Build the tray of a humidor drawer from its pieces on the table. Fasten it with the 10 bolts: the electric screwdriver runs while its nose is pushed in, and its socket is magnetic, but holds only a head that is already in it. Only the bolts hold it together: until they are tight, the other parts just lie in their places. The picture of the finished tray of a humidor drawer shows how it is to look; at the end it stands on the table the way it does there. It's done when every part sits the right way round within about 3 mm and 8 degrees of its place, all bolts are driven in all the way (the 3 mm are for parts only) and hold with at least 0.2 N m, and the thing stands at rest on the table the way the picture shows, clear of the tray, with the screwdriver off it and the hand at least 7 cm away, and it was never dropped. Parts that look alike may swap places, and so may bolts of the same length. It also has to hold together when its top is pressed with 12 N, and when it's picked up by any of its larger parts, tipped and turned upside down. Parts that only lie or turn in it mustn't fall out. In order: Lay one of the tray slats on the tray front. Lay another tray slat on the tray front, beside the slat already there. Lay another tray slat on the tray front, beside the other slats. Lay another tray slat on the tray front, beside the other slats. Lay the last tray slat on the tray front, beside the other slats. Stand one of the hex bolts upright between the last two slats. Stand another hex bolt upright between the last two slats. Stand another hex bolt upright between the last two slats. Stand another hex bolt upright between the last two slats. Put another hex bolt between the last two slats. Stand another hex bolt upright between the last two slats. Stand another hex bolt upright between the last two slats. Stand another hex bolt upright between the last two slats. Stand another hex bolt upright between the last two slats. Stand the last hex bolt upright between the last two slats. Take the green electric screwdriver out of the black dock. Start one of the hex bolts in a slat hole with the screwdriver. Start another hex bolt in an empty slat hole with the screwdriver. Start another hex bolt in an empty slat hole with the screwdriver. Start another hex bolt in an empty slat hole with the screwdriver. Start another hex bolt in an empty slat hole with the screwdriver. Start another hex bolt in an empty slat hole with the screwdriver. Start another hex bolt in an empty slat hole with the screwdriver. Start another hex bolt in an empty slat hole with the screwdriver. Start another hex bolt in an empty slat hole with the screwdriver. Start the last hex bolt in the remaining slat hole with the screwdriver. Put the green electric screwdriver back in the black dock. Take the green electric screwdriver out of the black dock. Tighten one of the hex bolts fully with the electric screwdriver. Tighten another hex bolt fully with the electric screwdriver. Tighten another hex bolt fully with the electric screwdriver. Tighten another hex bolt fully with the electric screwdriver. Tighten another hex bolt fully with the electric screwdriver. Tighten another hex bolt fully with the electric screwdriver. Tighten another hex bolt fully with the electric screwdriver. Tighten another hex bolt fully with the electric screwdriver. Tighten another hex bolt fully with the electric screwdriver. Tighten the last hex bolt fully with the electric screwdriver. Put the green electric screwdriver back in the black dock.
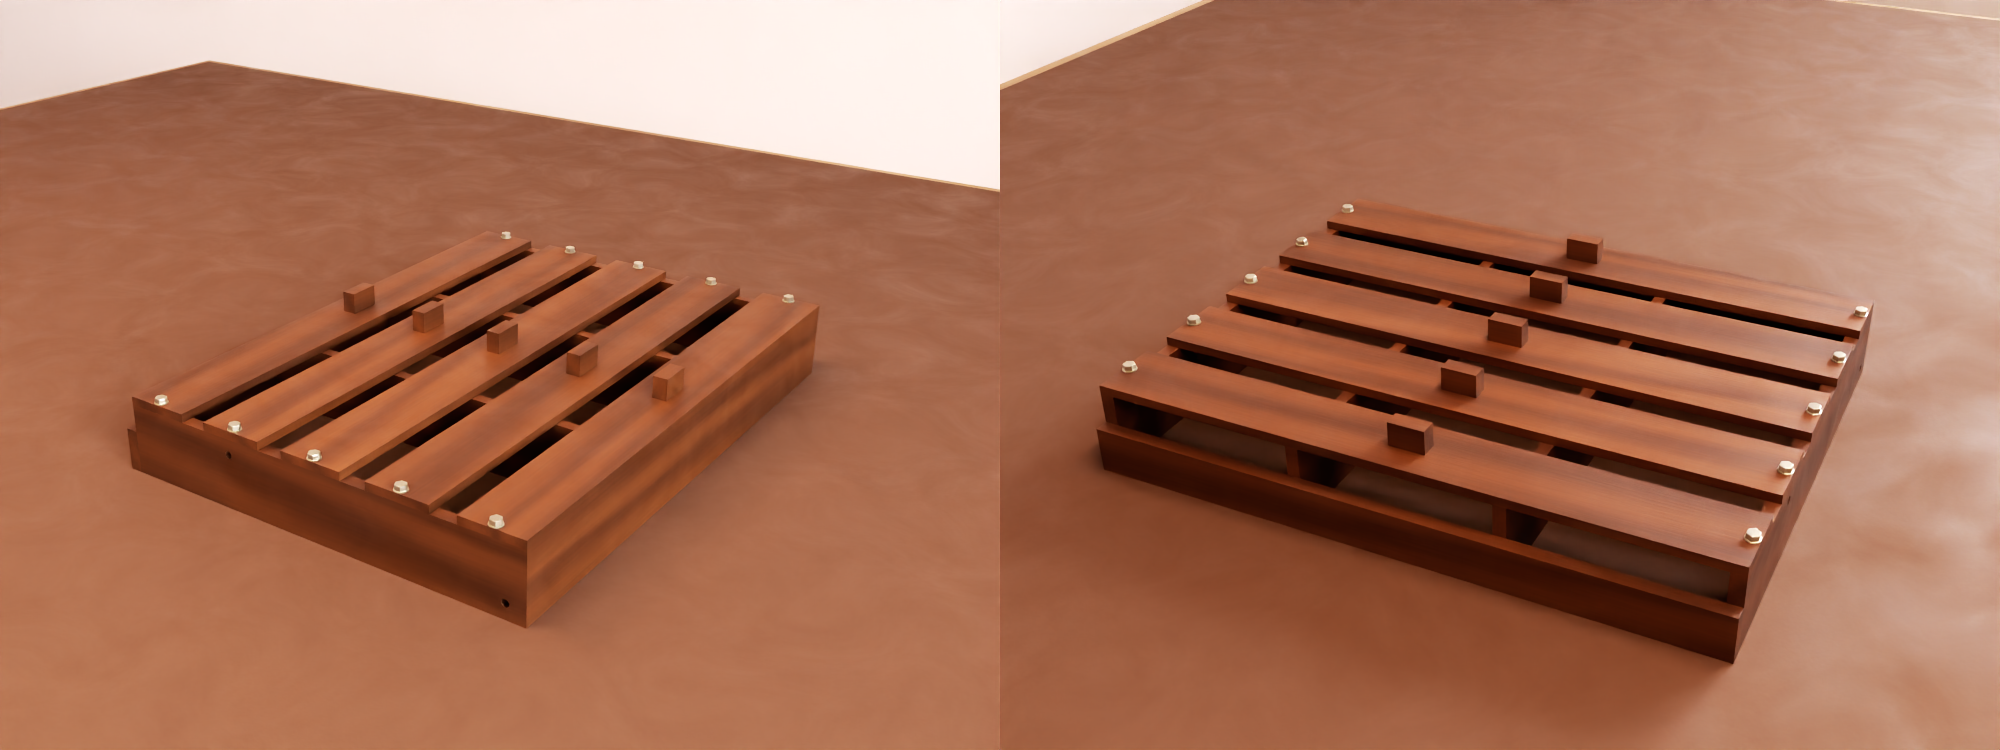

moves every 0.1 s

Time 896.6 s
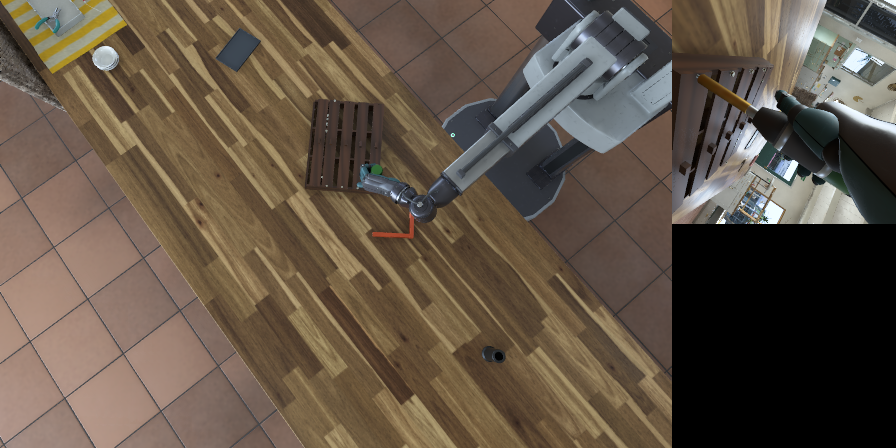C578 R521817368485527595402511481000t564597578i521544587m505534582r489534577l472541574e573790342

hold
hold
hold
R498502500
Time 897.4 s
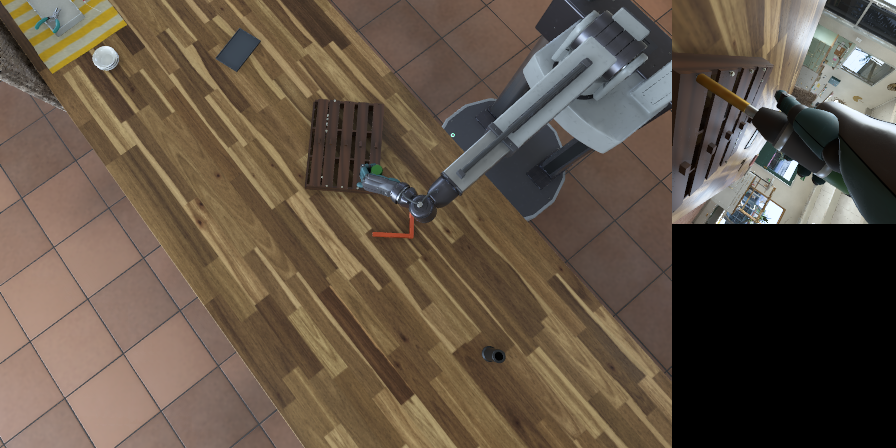C578 R521816368485527595402511482000t564597578i521543587m505534582r489534577l472541574e573790342

R500500499
R500499499
R500499499
R500499499m500499492
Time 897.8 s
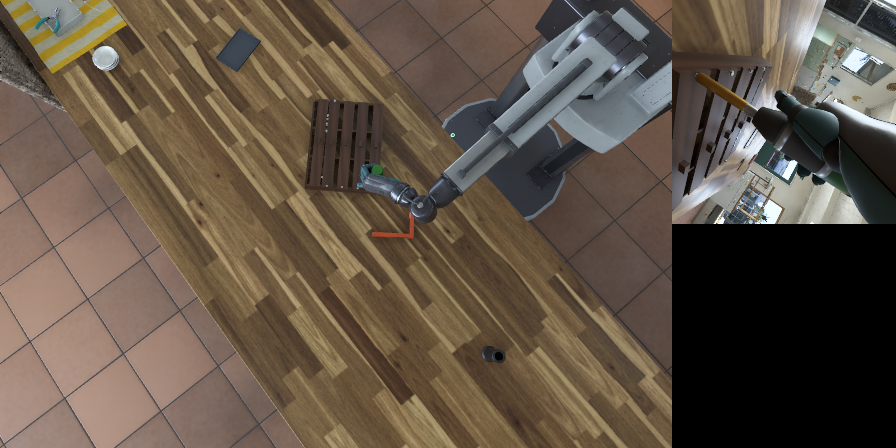C578 R521816367485527595402511482000t564597578i521543587m505534582r489534577l472541573e573790341

hold
hold
hold
hold
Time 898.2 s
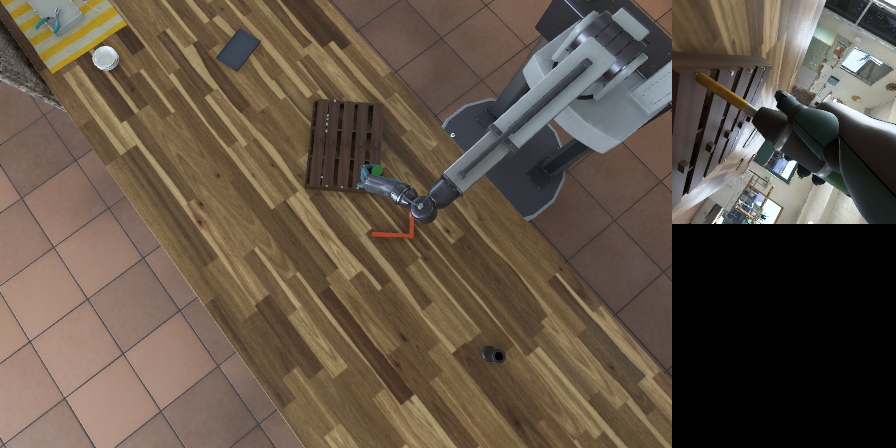C578 R521816367485526595402511482000t564597578i521543587m505534582r489534577l472541573e573790341

hold
hold
hold
hold
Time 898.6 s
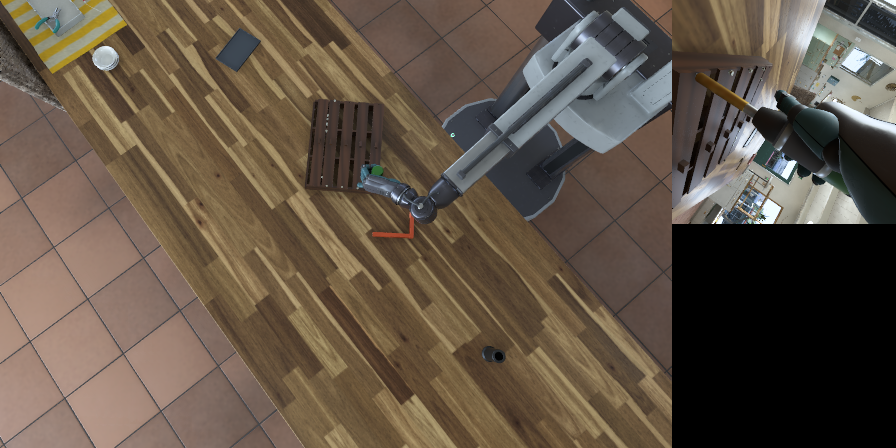C578 R521816367485526595402511482000t564597578i521543587m505534582r489534577l472541573e573790341

hold
hold
hold
hold
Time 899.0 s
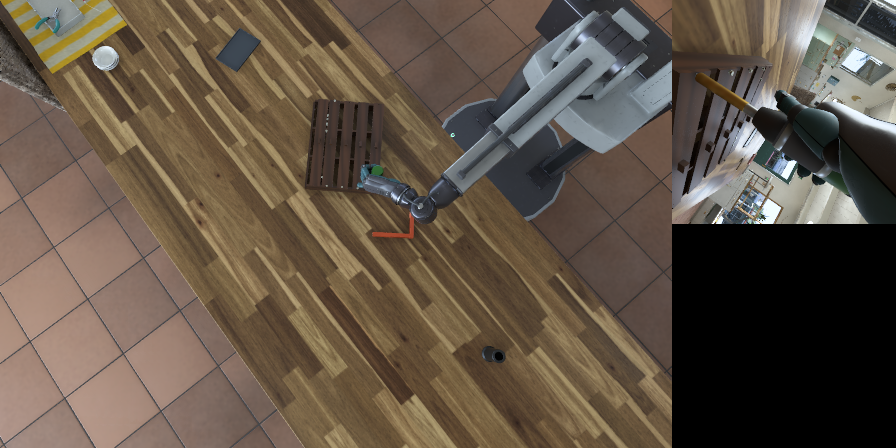C578 R521816367485526595402511482000t564597578i521543587m505534582r489534577l472541573e573790341

hold
hold
hold
hold
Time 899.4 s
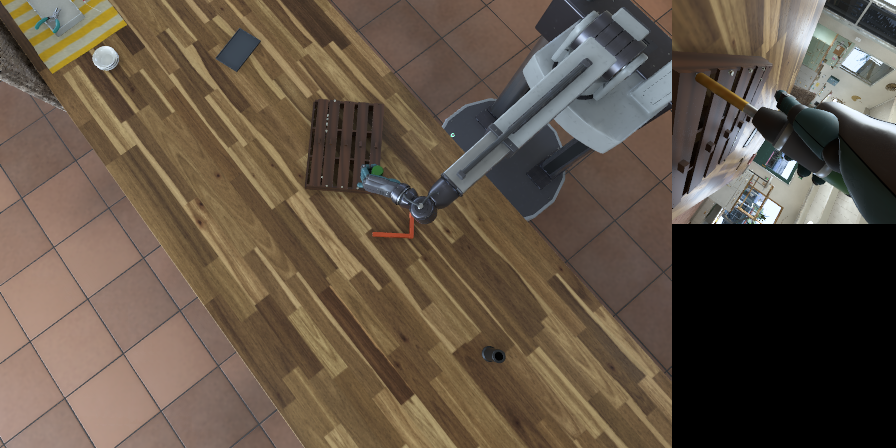C578 R521816367485526595402511482000t564597578i521543587m505534582r489534577l472541573e573790341

hold
hold
hold
hold
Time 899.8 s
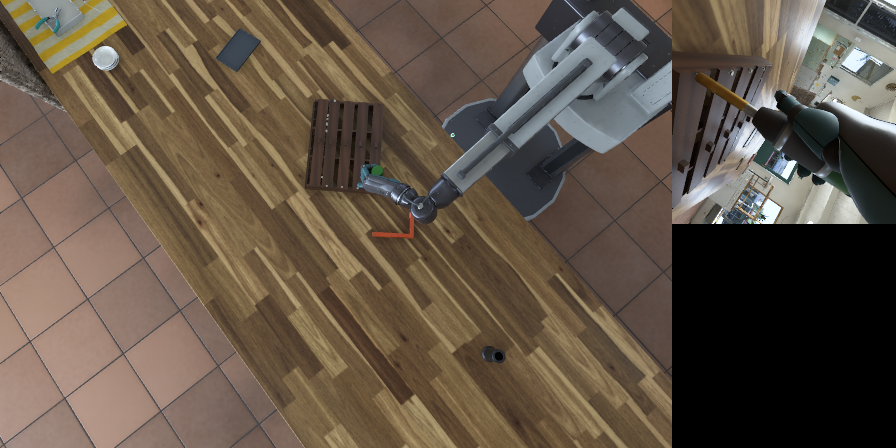C578 R521816367485526595402511482000t564597578i521543587m505534582r489534577l472541573e573790341

hold
hold
hold
R500499501499500500500
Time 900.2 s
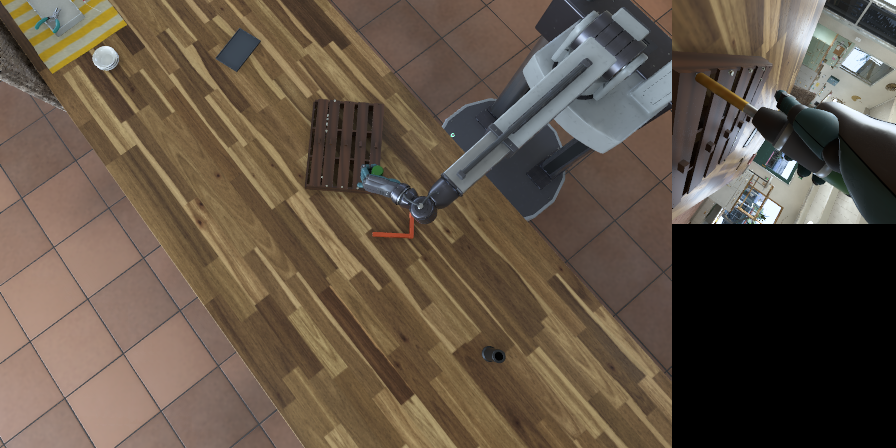C578 R521816367485526595402511482000t564597578i521543587m505534582r489534577l472541573e573790341

R502499502498500502500
R504500504496500504500
R507500506493500507500
R510501508491500509500
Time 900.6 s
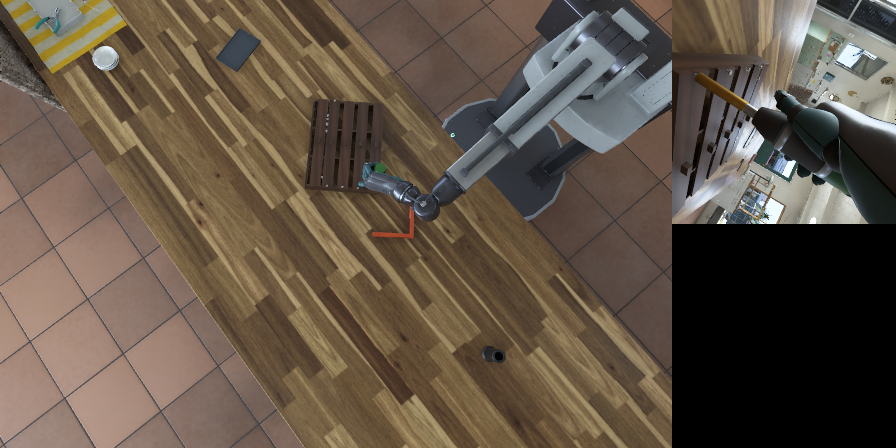C578 R523816369484530594402504482000t564597578i521543587m505534582r489534577l472541573e576790343

R511502509490500511500
R512503510490500512500
R512505509490500512500
R511505509490500511500
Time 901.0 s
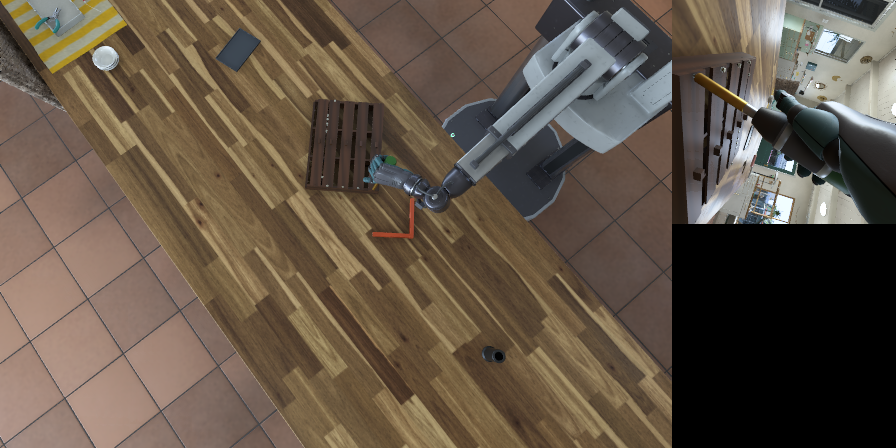C578 R528818372478539589403485482000t565596578i521543587m505534582r489534577l472541573e584792350

R509505507491500509500
R507504505493500507500i500497493
R504500503495500505500
R501497502
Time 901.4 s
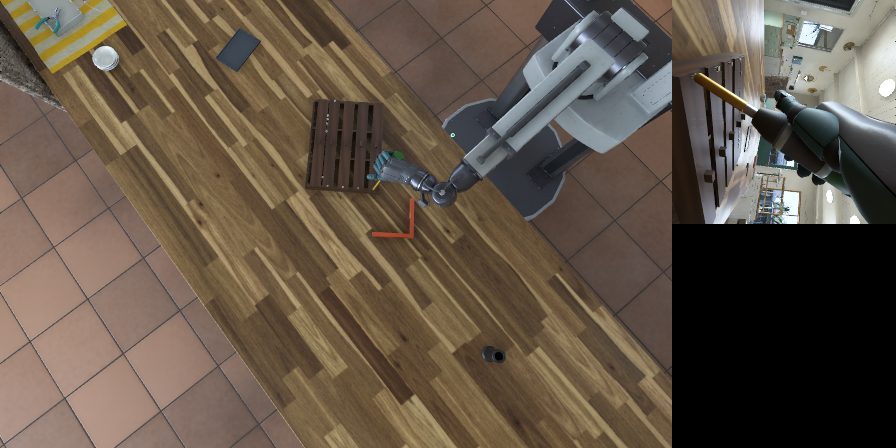C578 R531820375473544585405472484000t565596578i521543587m505534582r489534577l472541573e589794354

R499495500500500499500
R496495498502501496500
R494495497503500495500
R493496495504500494500
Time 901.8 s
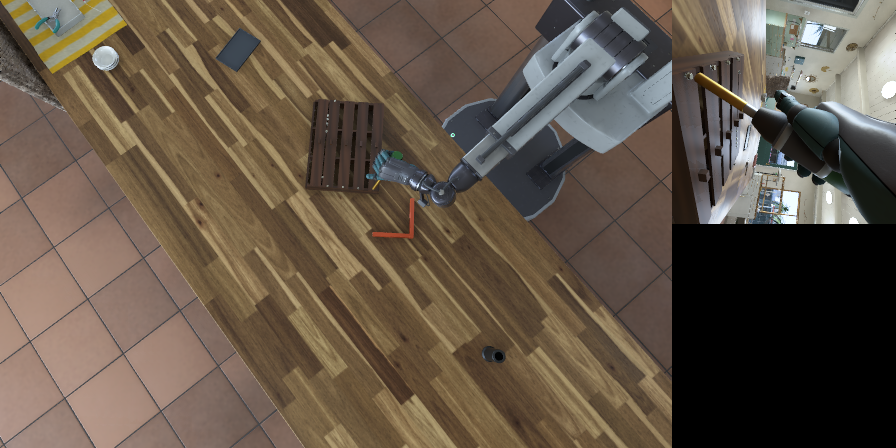C578 R530818374475543587404476484000t565596578i521543587m505534582r489534577l472541573e587792353

R491495493506500491500
R487494490508500489500
R485492489509500487500
R485492489510500487500
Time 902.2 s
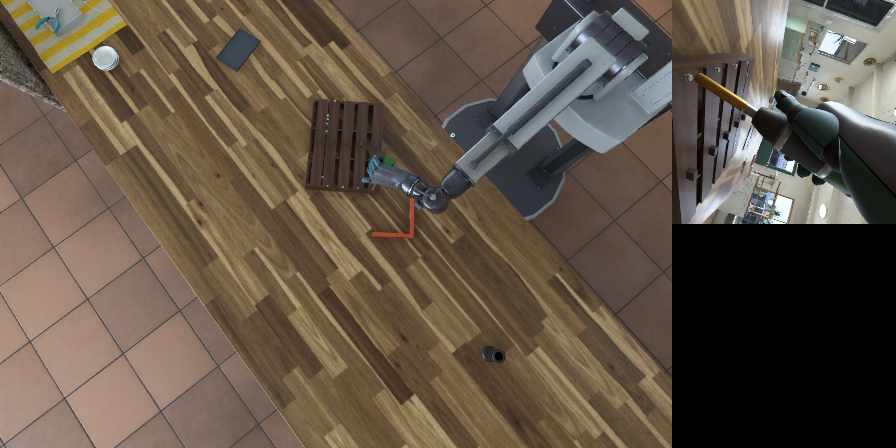C578 R525815371481536591402493482000t565596578i521543587m505534582r489534577l472541573e580789347

R486493491509500488500
R488494492507500490500
R491496495504499493500
R494496497502499496500
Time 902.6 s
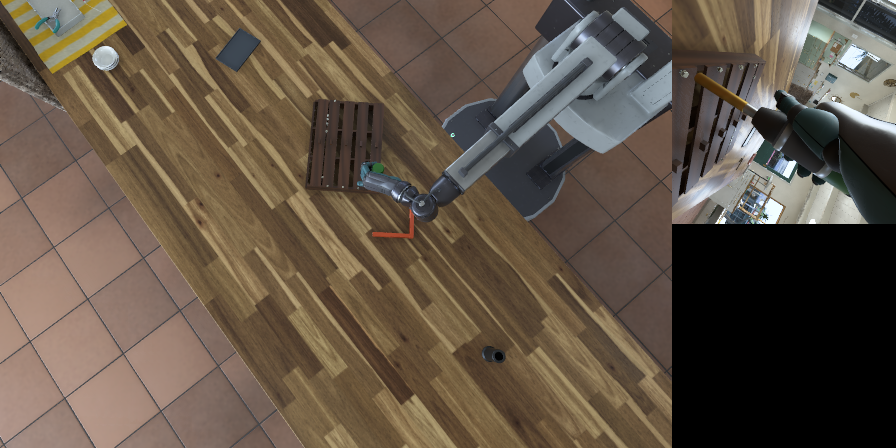C578 R520813367485527595402509482000t565597578i521543587m505534582r489534577l472541573e573787341

R497498499501500498500
R499499500
hold
hold
hold
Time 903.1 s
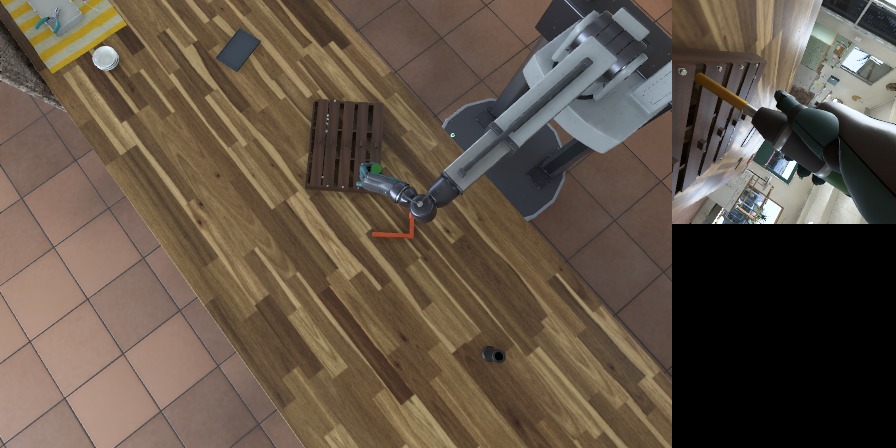C578 R520812367485526595402511482000t565597578i521543587m505534582r489534577l472541573e572787341

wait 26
R497498504
R493496509
R489495517500499500500
R485494524500498500500
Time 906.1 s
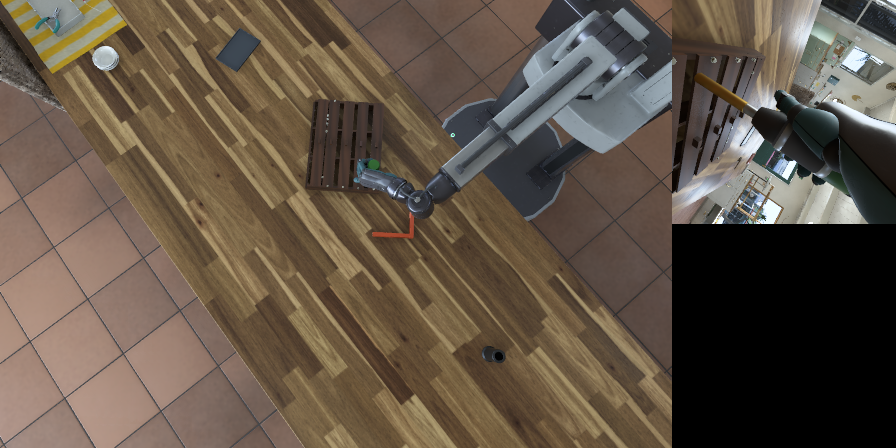C578 R517811371485526595402511482000t565597578i521543587m505534582r489534577l472541573e570786344

R480493531499498500500
R476492536499498500500
R474493540500498500500
R473493542500497500500
